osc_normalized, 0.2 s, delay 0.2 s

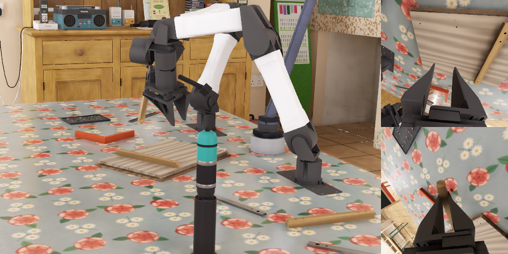R 264 -320 133, 40 -26 -88, -86 23 -46, 14. L 292 10 116, -15 -27 -95, 91 34 -24, 40. Camera 938 1542 473, -40 -89 -22, -92 40 2

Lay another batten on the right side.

[0.003, 0.149, -0.027, 0.003, -0.136, 0.165, 0.89, -0.076, -0.034, 0.044, -0.042, 0.038, -0.037, -0.14]
